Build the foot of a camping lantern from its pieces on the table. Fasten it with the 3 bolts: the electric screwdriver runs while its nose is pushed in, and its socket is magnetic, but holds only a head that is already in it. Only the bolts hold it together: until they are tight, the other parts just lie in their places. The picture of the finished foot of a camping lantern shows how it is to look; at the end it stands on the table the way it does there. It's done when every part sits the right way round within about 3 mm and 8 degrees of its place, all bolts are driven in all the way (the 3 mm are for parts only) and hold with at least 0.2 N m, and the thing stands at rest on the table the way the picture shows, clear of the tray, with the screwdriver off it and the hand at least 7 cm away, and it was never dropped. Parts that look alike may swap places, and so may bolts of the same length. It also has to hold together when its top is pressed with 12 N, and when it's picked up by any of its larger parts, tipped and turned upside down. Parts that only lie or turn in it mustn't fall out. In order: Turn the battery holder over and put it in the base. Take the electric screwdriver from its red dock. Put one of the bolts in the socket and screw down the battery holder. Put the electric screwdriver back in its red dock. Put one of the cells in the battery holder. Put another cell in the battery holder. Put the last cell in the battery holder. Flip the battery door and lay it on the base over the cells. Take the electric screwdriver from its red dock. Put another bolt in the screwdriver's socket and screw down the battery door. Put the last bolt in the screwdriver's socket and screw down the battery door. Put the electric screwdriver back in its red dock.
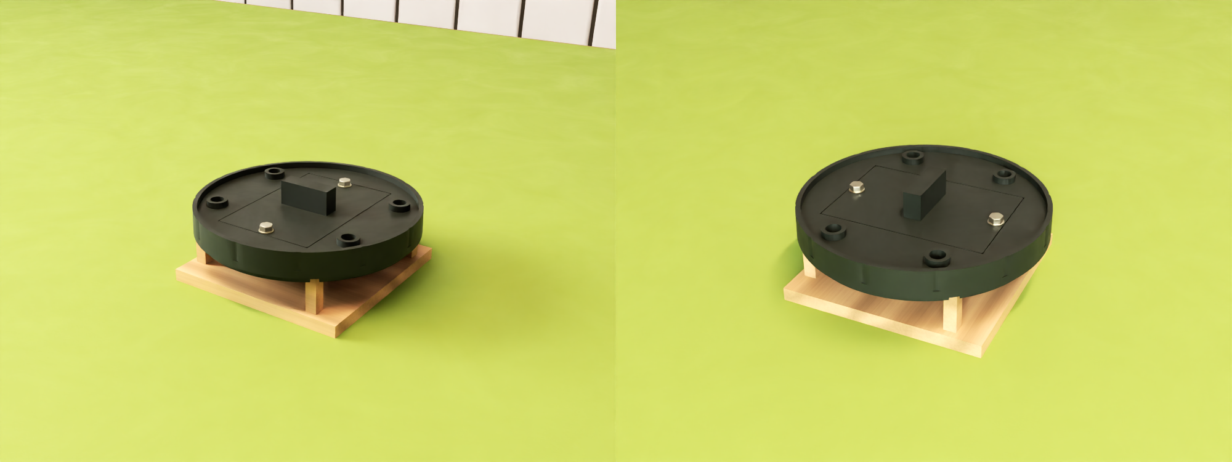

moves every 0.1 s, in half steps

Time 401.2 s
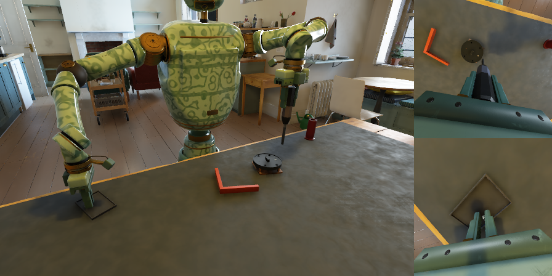C524 R405620394501600499529498404010e381531454 L569561453499600502590500545032e607497514

R498504502
R498504500
R498504500
R500498500
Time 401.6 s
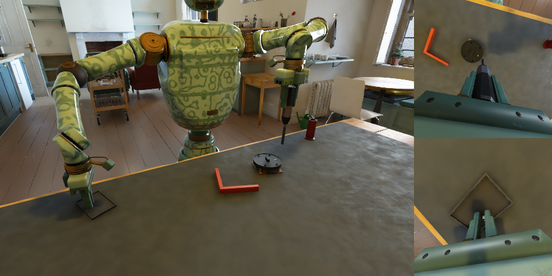C524 R405621395501600499529499404010e382532454 L569561453499600502590501545032e607497514

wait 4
R498500502
hold
hold
R500498502
